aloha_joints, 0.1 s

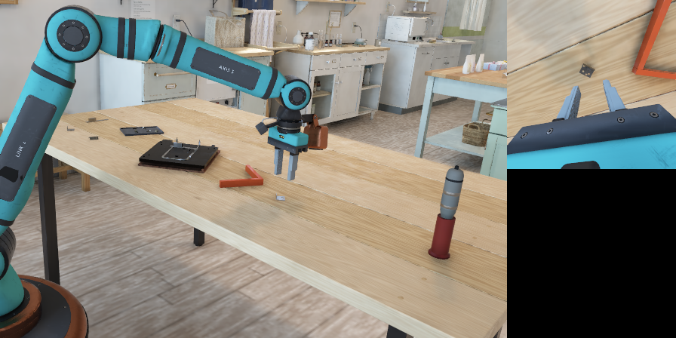R joints 33 20 88 0 72 -26, 713 -429 831, 0 0 -100, 13 99 0, 42. Base. Camera -365 -1248 1297, 72 62 -32, 67 -74 7
[0.583, 0.342, 1.544, 0.004, 1.252, -0.451, 0.38, 0.000, 0.000, 0.000]

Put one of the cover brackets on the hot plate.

[0.591, 0.339, 1.574, 0.004, 1.226, -0.179, 0.38, 0.000, 0.000, 0.000]
